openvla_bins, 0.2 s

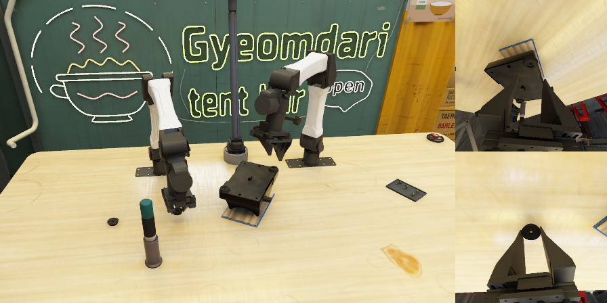R -160 184 1141, 2 91 42, 94 -16 29, 34. L 159 12 1190, -19 93 30, 60 36 -72, 48. Camera 761, 1 -87 -49

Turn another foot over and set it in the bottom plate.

130 120 128 114 139 120 101 131 128 125 131 108 130 161
